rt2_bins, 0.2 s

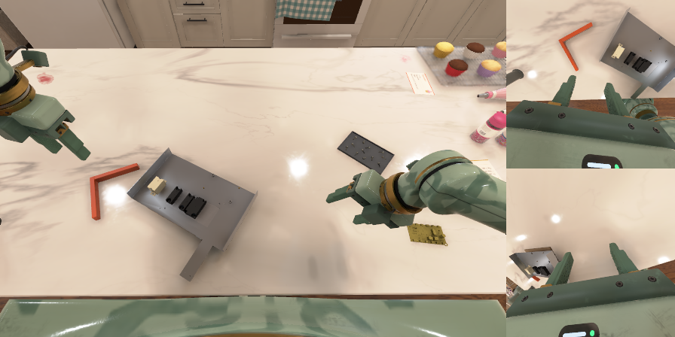R 333 -204 117, 19 34 -92, -48 -79 -39, 68. L 401 354 244, 0 0 -100, -25 -97 0, 54. Base. Head 0 58. Camera 135 0 601, 53 0 -85, 0 -100 0

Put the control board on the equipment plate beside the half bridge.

0 124 92 123 120 147 88 104 128 128 128 128 128 128 131 128 128 128 128 128
